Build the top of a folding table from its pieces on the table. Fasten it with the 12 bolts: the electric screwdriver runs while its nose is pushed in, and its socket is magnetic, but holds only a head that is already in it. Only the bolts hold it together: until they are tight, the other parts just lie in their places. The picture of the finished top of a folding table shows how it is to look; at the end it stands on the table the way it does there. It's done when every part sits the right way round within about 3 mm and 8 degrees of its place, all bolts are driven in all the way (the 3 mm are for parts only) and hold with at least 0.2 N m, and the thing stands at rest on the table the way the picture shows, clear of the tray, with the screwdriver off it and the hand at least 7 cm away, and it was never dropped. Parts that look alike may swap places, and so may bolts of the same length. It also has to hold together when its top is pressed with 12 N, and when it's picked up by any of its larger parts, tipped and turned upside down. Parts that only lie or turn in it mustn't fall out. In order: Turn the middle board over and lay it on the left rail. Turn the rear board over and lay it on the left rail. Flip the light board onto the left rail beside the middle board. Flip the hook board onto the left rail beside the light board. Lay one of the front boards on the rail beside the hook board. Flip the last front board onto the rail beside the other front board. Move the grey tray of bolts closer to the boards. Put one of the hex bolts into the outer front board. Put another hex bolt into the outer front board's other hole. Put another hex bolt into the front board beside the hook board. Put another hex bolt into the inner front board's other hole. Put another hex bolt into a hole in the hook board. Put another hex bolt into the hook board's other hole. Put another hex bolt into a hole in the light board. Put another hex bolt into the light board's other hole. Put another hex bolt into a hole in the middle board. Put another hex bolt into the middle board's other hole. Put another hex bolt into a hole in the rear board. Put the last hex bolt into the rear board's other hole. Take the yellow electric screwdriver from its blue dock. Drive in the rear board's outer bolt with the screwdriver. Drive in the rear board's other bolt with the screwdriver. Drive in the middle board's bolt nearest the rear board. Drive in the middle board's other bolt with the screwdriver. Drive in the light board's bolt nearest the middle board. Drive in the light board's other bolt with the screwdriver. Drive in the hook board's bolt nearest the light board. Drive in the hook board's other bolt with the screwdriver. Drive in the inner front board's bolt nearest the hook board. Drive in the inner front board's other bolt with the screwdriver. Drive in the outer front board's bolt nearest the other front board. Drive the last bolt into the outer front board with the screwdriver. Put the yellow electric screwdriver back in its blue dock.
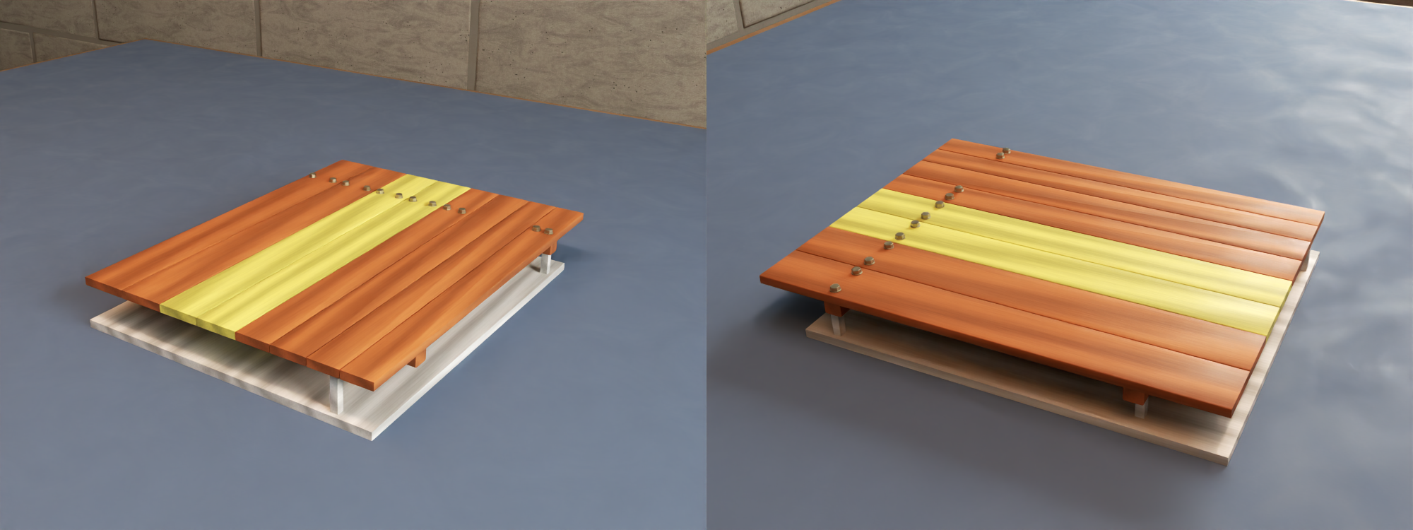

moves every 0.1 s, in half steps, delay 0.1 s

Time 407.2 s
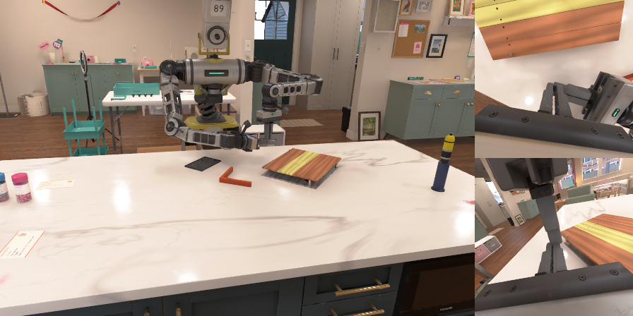C521 R536623626581515557557500418002e431612634 L537620624500600500418500443006e593564670

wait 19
R500500500500500500515
R500500500500500500508
hold
hold
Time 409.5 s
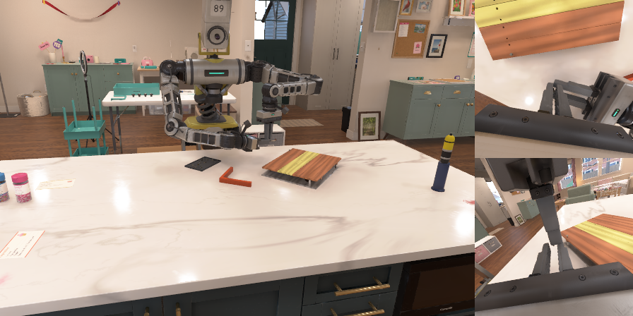C521 R536623626581515557557500418010e431612633 L537620624500600500418500443006e593564670

R497500497 L500498500
R490498492 L501492501
R477500486497500503500 L508488503500496500500
R459504478490500507500 L527492506500490500500
